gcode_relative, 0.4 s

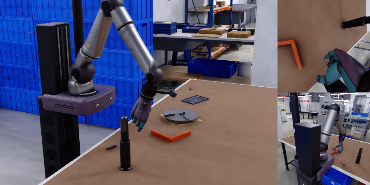R 374 -15 85, -44 51 -74, 7 -80 -60, 40, tips 15 9 124, 15 85 126, 6 44 74, -10 40 66, -21 40 60. Base. Camera 1053 -1382 682, -43 85 -29, 89 45 -1

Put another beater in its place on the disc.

G91 G1 X-13.0 Y-42.1 Z-7.6 A-11.1 B10.5 C-5.1 S40.4
